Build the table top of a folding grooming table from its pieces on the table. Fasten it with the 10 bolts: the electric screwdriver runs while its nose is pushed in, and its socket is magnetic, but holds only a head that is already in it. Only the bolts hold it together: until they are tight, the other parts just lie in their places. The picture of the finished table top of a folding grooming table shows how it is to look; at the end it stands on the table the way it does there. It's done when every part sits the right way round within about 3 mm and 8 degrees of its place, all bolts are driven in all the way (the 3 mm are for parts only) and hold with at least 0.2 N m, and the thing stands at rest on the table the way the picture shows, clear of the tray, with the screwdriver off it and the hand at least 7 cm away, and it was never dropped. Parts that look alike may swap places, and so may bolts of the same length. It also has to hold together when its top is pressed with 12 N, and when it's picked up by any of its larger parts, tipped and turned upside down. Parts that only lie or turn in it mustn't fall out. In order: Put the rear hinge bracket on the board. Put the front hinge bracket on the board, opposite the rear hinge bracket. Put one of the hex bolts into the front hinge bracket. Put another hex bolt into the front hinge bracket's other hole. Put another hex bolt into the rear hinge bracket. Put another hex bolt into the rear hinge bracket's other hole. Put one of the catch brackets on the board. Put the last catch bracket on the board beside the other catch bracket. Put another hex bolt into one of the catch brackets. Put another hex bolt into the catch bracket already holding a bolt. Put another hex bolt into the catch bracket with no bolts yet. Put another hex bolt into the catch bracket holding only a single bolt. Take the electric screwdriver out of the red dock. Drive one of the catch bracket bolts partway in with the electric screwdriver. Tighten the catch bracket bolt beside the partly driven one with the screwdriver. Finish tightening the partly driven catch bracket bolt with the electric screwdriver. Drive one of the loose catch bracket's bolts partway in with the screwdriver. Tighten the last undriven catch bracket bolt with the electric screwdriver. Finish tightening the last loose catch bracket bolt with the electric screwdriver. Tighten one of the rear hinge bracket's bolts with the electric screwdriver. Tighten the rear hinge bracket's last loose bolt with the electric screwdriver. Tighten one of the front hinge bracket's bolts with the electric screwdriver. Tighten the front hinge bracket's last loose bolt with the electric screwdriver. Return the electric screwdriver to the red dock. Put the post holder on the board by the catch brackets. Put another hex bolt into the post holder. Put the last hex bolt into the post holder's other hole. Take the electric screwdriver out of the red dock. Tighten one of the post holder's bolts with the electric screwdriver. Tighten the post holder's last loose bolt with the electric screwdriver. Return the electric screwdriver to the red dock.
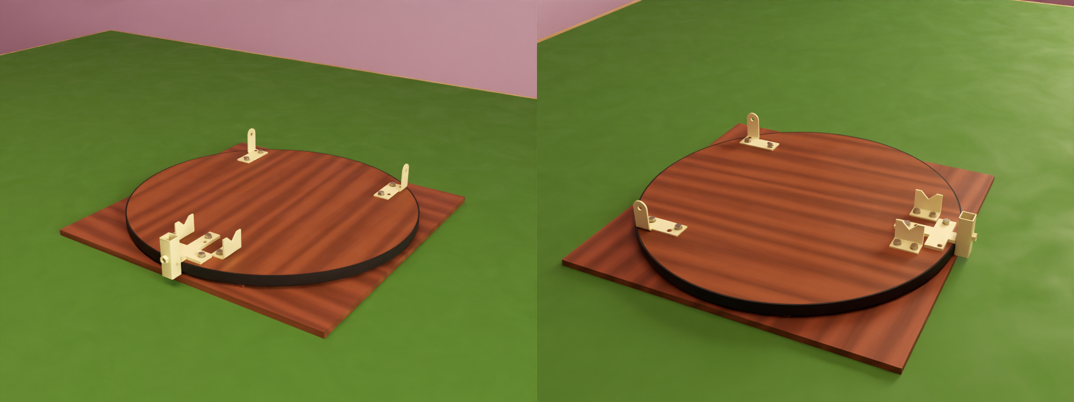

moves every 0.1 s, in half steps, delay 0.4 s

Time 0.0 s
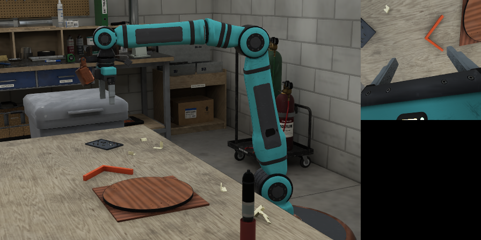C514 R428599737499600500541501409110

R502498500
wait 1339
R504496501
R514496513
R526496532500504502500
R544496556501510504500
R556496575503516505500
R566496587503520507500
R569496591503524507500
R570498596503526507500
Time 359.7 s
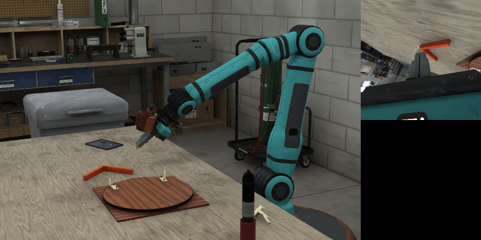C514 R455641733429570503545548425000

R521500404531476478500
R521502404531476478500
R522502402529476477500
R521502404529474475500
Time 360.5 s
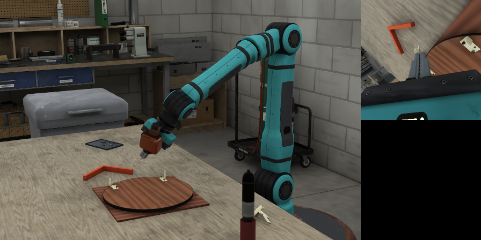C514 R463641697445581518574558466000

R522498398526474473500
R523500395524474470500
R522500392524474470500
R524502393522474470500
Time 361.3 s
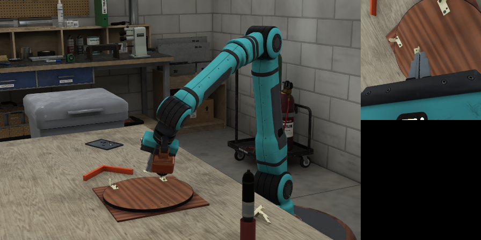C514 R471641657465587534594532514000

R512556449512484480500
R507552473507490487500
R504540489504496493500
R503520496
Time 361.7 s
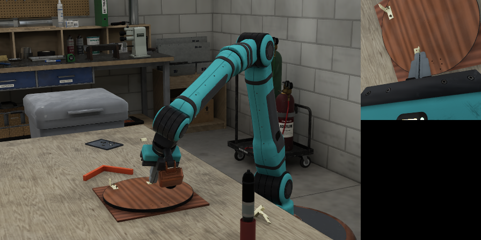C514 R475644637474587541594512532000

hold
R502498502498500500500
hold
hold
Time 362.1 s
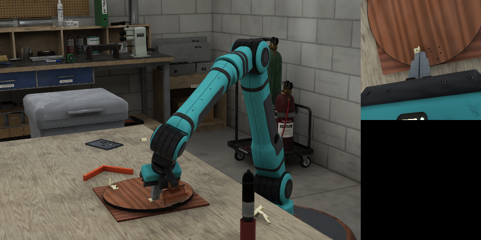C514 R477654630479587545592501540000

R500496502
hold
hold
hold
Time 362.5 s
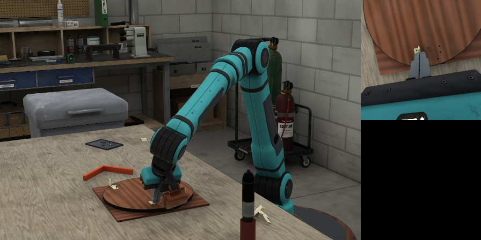C514 R477656629480587545592501540000

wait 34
R502502500
R502506500502500500500
R500508500
R500506502
R502502502
R502500502
hold
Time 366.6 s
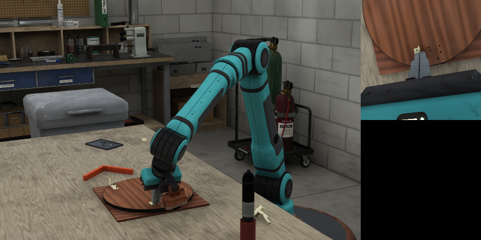C514 R477656629480587545592500540000

hold
hold
hold
hold
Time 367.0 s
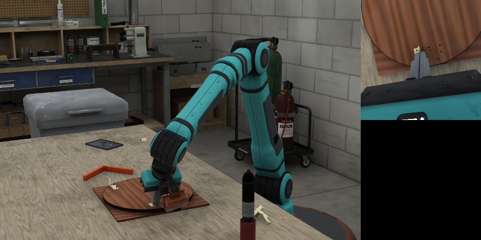C514 R477657629480587546592500540000

hold
hold
hold
hold
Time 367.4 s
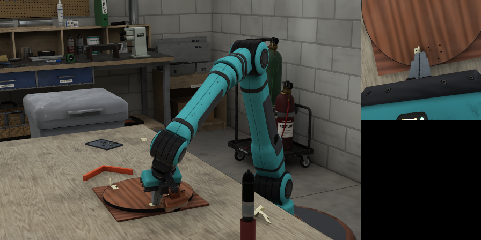C514 R477657629480587546592500540000

hold
hold
hold
hold
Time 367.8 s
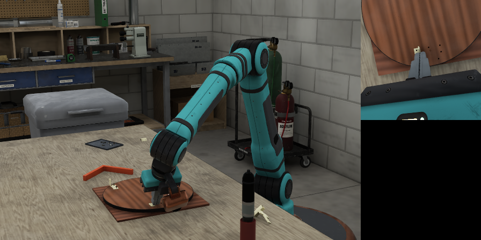C514 R477657629480587546592500540000

hold
hold
hold
hold
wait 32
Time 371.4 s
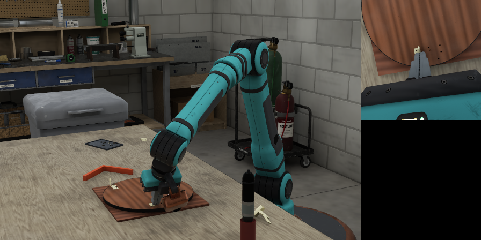C514 R477657629480587546592500540000

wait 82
R502498502500500500514
R502498502500500500507
hold
R503484496
R506464491
R506446501498500500500
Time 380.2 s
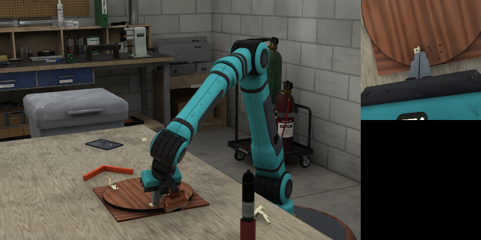C514 R477657629480587546592500540000

R501442525496500499500
R496456560494500499500
R494476593495498497500
R490492612495498497500
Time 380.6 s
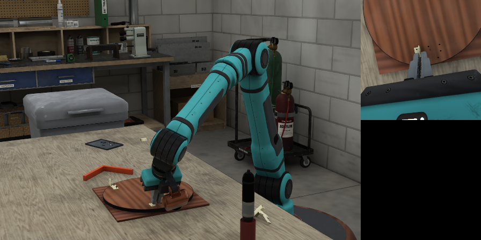C514 R477656629480586546592500540005

R486496620495500497500
R484496619495500497500
R484494621495500497500
R486494620495498497500
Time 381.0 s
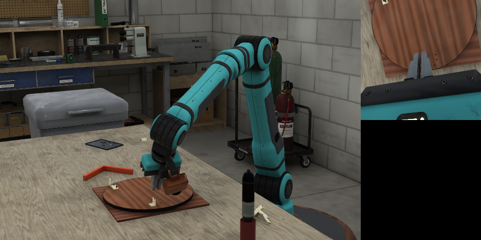C514 R477647637480588543592501540005

R488496620494498499500
R488498618494498499500
R487498618493500496500
R487496618493500496500
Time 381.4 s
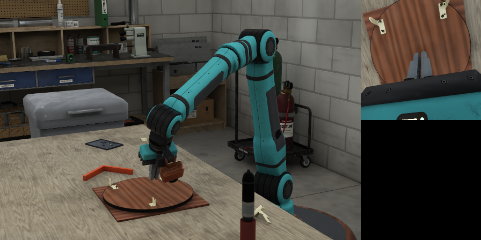C514 R474647659482590540591500541005

R487494618493498496500
R487494618495498497500
R488498620495498497500
R487502618495500497500
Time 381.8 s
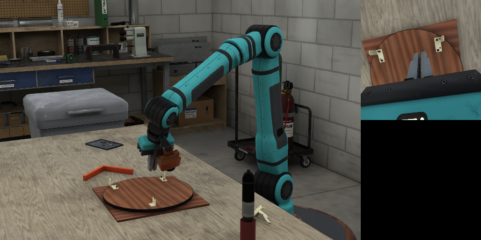C514 R471647681483592536591500542005

R487500618492500498500
R485498615493500496500
R487494618495498497500
R487494618495498497500
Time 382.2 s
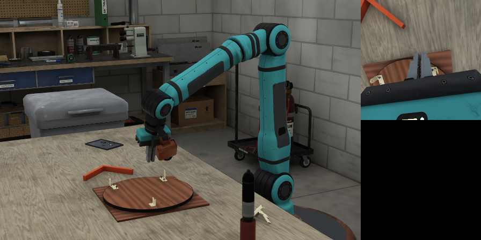C514 R469646701485594532591500542005

R488496618494498499524
R488496618494500499500
R490494618495500497500
R487494616495500497500
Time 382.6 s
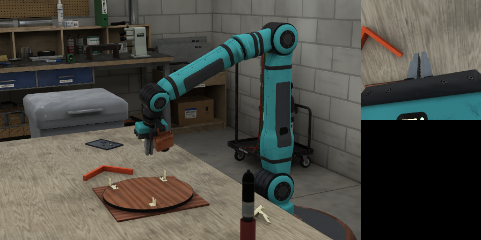C514 R466647725488596527590500543005

R485498613495498497500
R483498613495498497500
R485498613495498497500
R485496613495500497500
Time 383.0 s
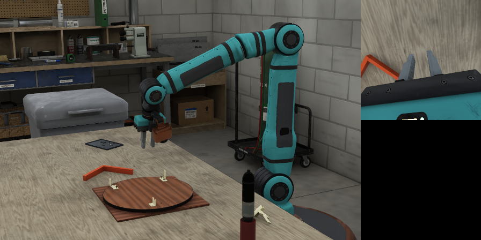C514 R464646745489597523590500544029

R487498614495500497500
R487498614495500497500
R489496616495498497500
R488496620495498497500
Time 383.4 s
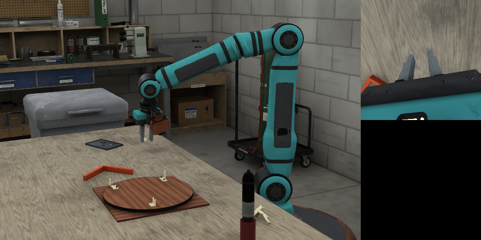C514 R461646769491598518589500545029

R488498622
R486498622496500497500
R487500618496500497500
R485506613495500497500
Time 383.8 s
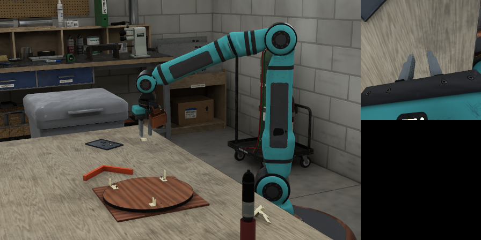C514 R459646790493599513589500545029

R485514607
R486526591496500499500
R490540569
R493546544
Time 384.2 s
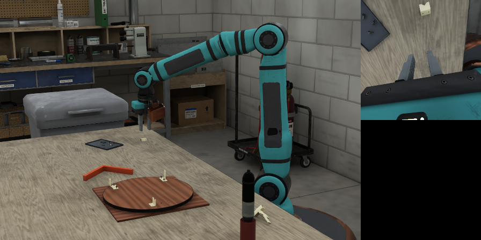C514 R457646810495599510589500546029

R498544522500500500500
R500530510
hold
hold
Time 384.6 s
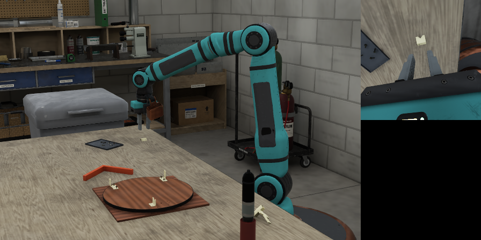C514 R454650829496600506589501546029

hold
hold
hold
hold
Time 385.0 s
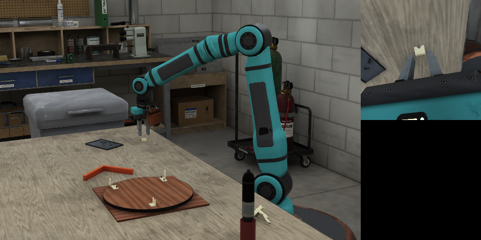C514 R453658834496600506589500546029

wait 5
R502500498
R500510500
R498522500
R498526500
R500522500
R502512500
hold
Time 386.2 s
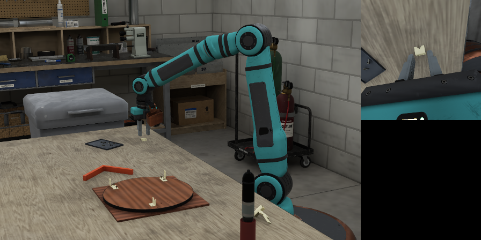C514 R453659834496600506589501546029

hold
R502498498500500500472
hold
hold
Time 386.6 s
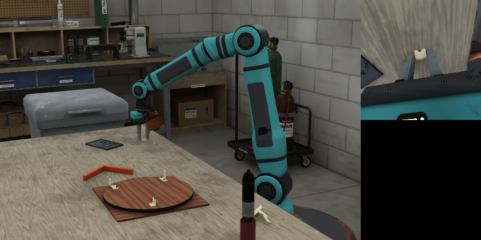C514 R453663834496600506589500546029

hold
hold
hold
hold
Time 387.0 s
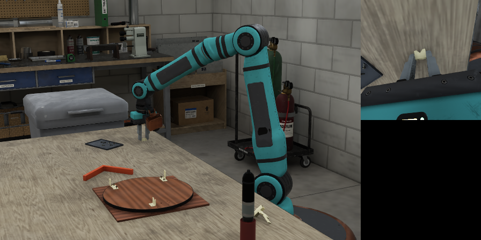C514 R453663834496600506589500546024

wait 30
R501486496
R502466492
R501450474500504500500
R501448445500508500500
R499458416500518500500
R500472398500528500500
R502486390498534500500
R502494386498538500500
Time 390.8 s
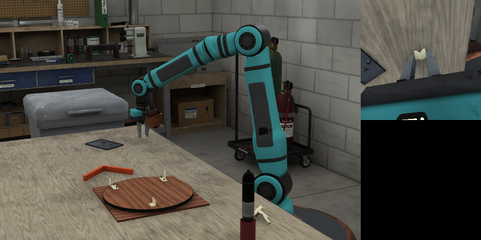C514 R453659832497600506589500546024

R501498384498540500500
R497500383500540500500
R495508391500538500500
R497518402498534500500
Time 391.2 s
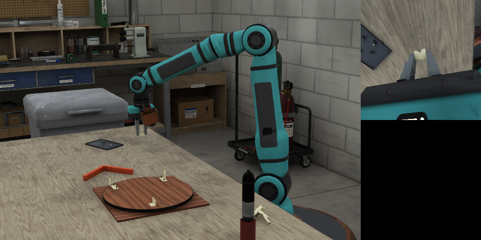C514 R452653815498600507595500531024

R499530424498526502500
R500540449498520502500
R502542472500514502500
R502536488500508500500
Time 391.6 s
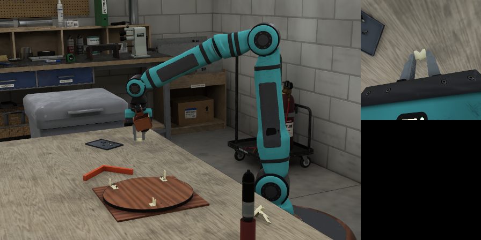C514 R451654794499600508600500506024

R503522496
R502510498
hold
hold
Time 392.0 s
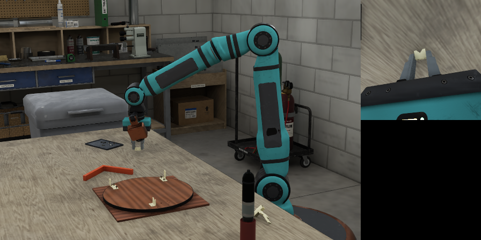C514 R451661783500600507600500491024

hold
hold
hold
hold
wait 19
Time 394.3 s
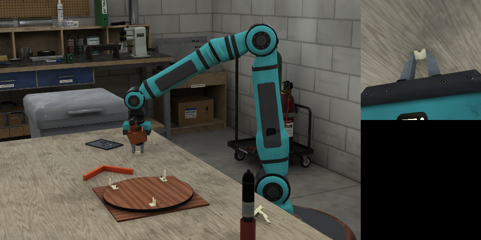C514 R451663783500600507600500490024

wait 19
R502500498500500500514
R502500498500500500505
hold
hold
R502492500
R502472500
R502456500496500501500
R502456500481500502500
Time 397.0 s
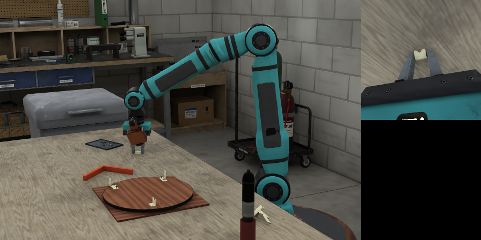C514 R451664782500600507600500490029

R502468502467500503500
R501480506458500504500
R500488508456500503500
R500490508456500505500
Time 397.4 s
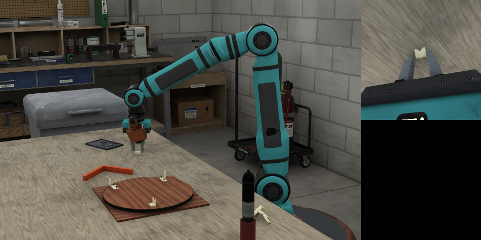C514 R451660782500600506600500490029

R502492509456500505500
R502494509456500505500
R502498511456500503500
R502498511456500503500
